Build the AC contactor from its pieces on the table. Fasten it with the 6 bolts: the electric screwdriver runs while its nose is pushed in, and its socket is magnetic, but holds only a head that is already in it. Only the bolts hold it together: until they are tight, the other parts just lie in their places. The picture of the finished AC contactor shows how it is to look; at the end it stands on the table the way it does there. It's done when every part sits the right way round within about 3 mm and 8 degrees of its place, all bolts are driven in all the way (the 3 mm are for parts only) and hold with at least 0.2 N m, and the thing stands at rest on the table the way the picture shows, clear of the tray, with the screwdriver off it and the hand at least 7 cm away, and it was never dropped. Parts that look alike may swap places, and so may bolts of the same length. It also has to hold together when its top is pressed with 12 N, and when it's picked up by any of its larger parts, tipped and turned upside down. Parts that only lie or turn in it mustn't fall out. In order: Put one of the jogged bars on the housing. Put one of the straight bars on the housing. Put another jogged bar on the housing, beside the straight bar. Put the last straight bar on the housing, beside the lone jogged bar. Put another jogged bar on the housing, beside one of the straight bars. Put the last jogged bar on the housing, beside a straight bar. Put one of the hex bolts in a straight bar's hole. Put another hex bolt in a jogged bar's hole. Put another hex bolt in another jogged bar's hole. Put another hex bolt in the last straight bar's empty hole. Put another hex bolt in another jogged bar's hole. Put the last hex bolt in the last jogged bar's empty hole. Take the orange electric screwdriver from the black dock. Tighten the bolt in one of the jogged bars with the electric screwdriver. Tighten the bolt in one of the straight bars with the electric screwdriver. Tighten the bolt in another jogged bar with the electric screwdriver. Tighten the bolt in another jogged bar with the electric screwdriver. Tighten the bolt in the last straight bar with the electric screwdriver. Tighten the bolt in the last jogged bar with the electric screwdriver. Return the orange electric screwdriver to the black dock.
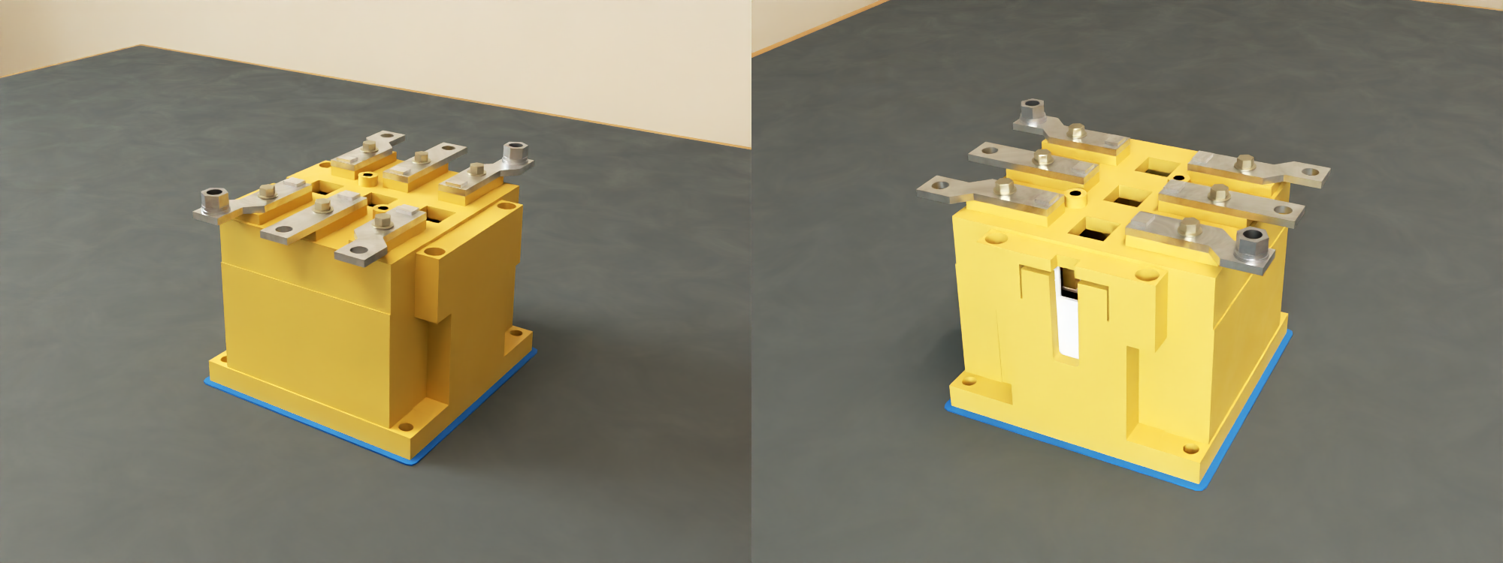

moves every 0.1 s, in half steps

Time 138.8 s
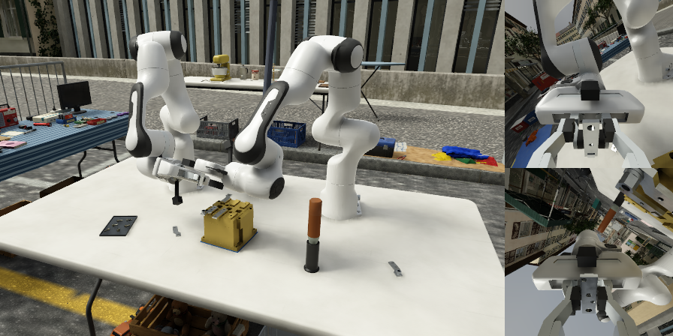C520 R458614533581498442551549570017e410513624 L459606537420500560552550570032e563516557

hold
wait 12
L500500500502500500500
L502502502502498500479
L502502502502498500500
hold
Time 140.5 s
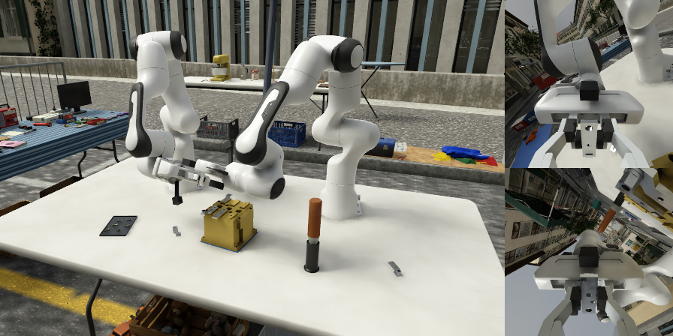C520 R458614533581498442551549570017e410513624 L460606538419499559551549571022e563516557

L500500500
hold
hold
hold
L500500500500500500490
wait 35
R500500500500500500514
R500500500500500500513
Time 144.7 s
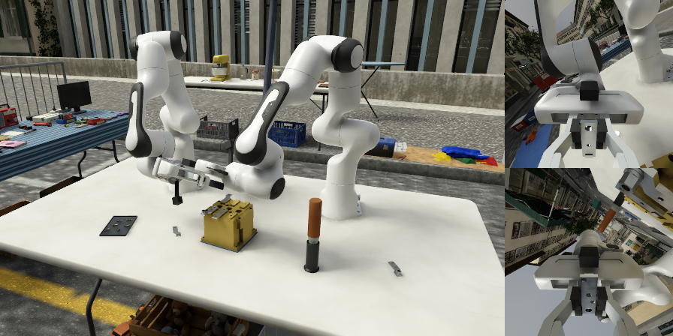C520 R458614533581498442551549570017e410513624 L460606538419499559551549571017e563516557

hold
hold
hold
R492500506 L510500492
R482500514 L522500484
